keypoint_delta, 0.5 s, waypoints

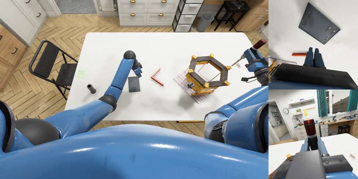R 665 462 462, -1 0 100, 100 0 1, 29. L 39 726 478, 30 95 2, -46 13 88, 8. Base. Head 0 64. Camera 826, 0 90 44, 100 0 0

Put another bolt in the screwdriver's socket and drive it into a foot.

R500499500529500500470500499 L480536509440508502412515486 B500500500 E501500
